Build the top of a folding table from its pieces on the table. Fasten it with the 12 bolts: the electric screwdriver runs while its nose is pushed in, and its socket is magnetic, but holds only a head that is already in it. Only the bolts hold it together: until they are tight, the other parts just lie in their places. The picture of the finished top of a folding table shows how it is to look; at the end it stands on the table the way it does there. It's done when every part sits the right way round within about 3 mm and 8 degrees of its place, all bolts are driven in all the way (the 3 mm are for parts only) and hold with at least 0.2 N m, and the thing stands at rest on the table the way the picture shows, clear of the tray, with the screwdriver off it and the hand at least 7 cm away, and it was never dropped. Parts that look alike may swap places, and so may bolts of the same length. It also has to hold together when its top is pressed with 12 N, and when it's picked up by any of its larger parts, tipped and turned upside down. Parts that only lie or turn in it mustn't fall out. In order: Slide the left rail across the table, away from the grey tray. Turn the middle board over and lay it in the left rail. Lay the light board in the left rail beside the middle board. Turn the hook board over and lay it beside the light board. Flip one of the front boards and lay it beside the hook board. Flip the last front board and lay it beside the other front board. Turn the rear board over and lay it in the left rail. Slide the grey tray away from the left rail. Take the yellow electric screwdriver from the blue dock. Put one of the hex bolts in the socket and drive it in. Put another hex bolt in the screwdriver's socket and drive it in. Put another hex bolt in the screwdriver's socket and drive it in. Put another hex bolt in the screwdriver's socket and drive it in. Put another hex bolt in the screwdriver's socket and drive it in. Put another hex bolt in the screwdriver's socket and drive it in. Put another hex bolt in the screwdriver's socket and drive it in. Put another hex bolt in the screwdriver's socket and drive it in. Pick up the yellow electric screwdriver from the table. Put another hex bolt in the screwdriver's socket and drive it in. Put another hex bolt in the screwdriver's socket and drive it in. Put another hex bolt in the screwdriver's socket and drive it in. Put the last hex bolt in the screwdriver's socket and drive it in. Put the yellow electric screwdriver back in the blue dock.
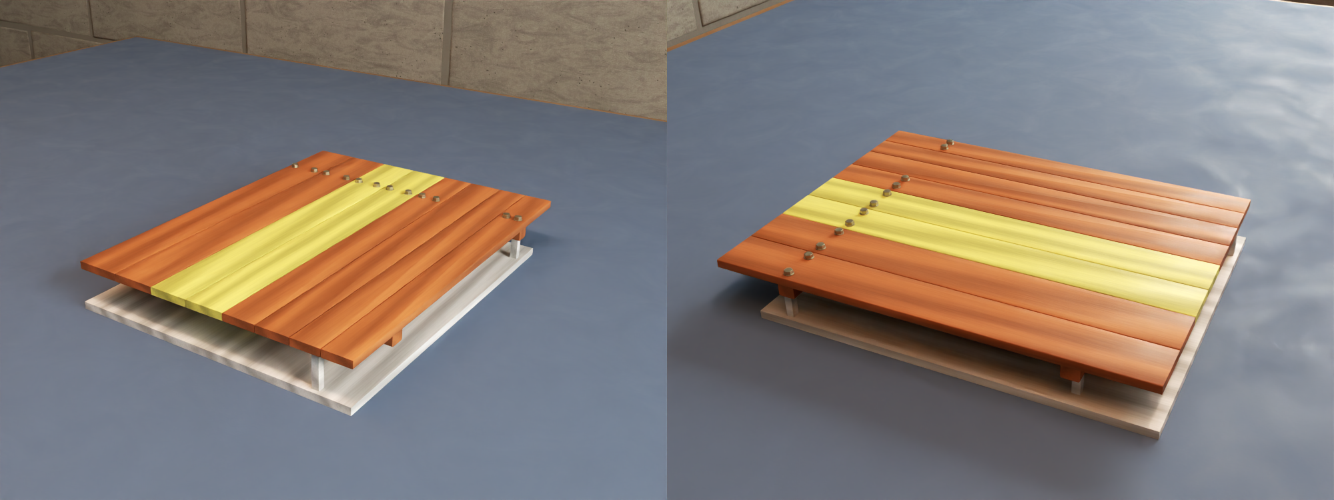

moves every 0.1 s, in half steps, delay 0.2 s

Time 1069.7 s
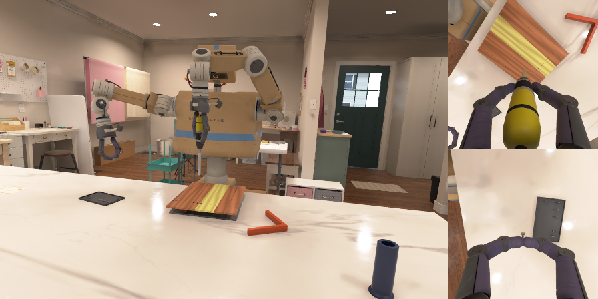C510 R380562536524596487462497407000t500492629i500506629e351489594 L474531496503600503552501414025t500521645i500480646e525458524

R496488530491516481500t500502500
R504494524489512481500
R511498517489508481500
R519498511489502483500
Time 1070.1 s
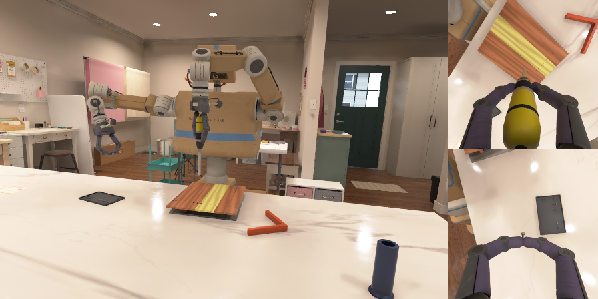C510 R377559544537590475446498416000t500492629i500506629e349500612 L474531496503600503552501414025t500521645i500480646e525458524

R526502502489498485500
R532504498489498485500
R540506493489496483500
R545510487487494483500
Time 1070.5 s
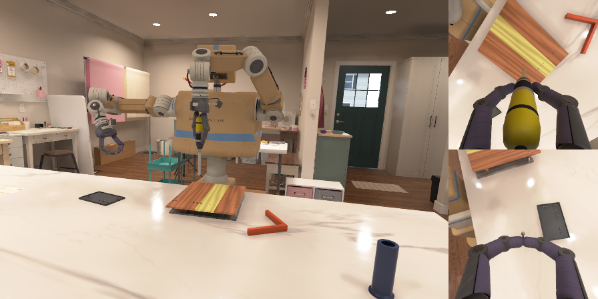C510 R380560546546583467443498418000t500493629i500506630e350507621 L474531496503600503552501414025t500521645i500480646e525458524

R549512482487494483500t500502499i500495497
R553512480489494483500
R558512476489494483500
R562512471489492483500
